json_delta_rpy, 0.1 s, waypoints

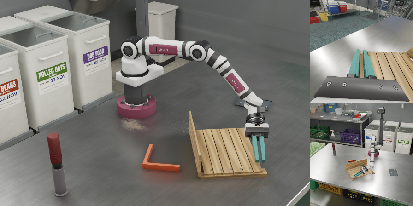R 644 -48 47, 58 -71 -41, -77 -64 1, 10. Camera 1293 -1260 952, -61 65 -45, 74 67 -3

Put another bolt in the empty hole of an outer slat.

{"arm": {"position": {"x": -21.9, "y": 41.2, "z": 6.0}, "rotation": {"roll": 6.9, "pitch": 2.2, "yaw": -2.8}, "grip": 0.12}}
